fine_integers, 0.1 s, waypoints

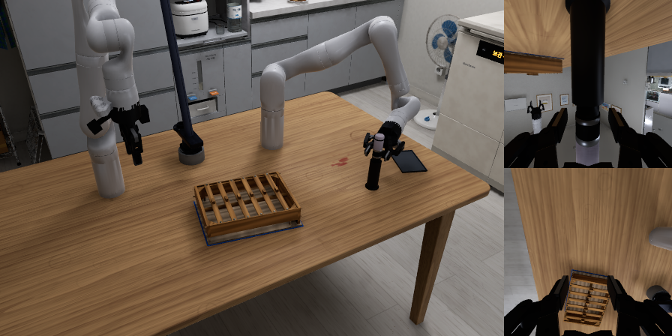R 401 -301 331, 0 1 -100, -100 0 0, 56. L 490 490 136, 49 -85 -17, 87 50 0, 60. Camera 1466 -515 955, -74 39 -55, 48 88 -1
40082,-30057,33086,-22174,22106,140,5636,48998,48961,13580,8999,15590,-7609,5986

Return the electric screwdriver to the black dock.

40098,-29992,33112,-22255,22007,40,5635,46710,52817,14416,8983,15584,-7616,5984
